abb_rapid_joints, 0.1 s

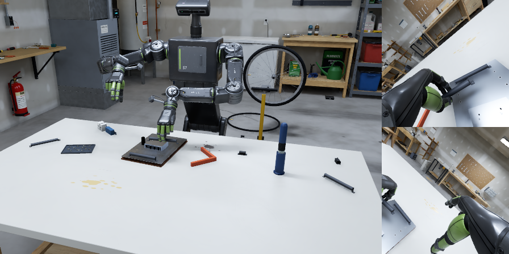R joints 51 65 -47 121 46 -57 41, 523 -242 1024, 33 9 -94, 91 24 34, 96, tips 15 -12 123, 23 106 124, 6 106 125, -10 40 66, -21 39 60. L joints 62 13 -82 90 19 -83 80, 546 -11 859, 13 2 -99, -99 -6 -13, 9, tips 16 -33 124, 24 -56 126, 6 -57 125, -10 -43 56, -22 -42 51. Torso joints 429. Base. Camera 1894 521 1476, -89 -26 -36, -28 96 0
T_ROB_R: MoveAbsJ [51.2,65.0,-46.9,121.3,45.9,-57.0,40.6], vmax, fine, tool0;
T_ROB_R: g_MoveTo 96.0;
T_ROB_R: Set_thumb [15.1,-12.3,123.0];
T_ROB_R: Set_index [23.3,105.6,124.3];
T_ROB_R: Set_middle [6.2,106.1,125.3];
T_ROB_R: Set_ring [-9.9,39.8,66.5];
T_ROB_R: Set_little [-21.3,38.7,60.0];
T_ROB_L: MoveAbsJ [62.3,13.3,-82.0,89.8,19.1,-82.8,80.4], vmax, fine, tool0;
T_ROB_L: g_MoveTo 9.1;
T_ROB_L: Set_thumb [15.5,-32.5,124.4];
T_ROB_L: Set_index [24.2,-56.2,125.5];
T_ROB_L: Set_middle [6.2,-57.1,125.0];
T_ROB_L: Set_ring [-10.1,-43.0,55.9];
T_ROB_L: Set_little [-21.7,-41.8,51.0];
Set_torso [429.5];
Set_base [0.0,0.0,0.0];

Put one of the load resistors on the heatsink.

T_ROB_R: MoveAbsJ [50.9,65.0,-47.0,121.3,45.6,-56.8,40.8], vmax, fine, tool0;
T_ROB_R: Set_thumb [14.9,-11.9,123.1];
T_ROB_R: Set_index [22.6,105.6,124.3];
T_ROB_R: Set_ring [-9.9,39.9,66.4];
T_ROB_R: Set_little [-21.1,38.6,60.4];
T_ROB_L: MoveAbsJ [63.7,6.6,-82.5,80.3,20.1,-77.5,77.5], vmax, fine, tool0;
T_ROB_L: g_MoveTo 0.0;
T_ROB_L: Set_thumb [18.8,-50.6,118.4];
T_ROB_L: Set_index [21.7,-46.1,121.8];
T_ROB_L: Set_middle [5.4,-50.5,121.9];
T_ROB_L: Set_ring [-10.2,-43.3,55.8];
T_ROB_L: Set_little [-20.9,-40.9,51.7];
Set_torso [431.7];
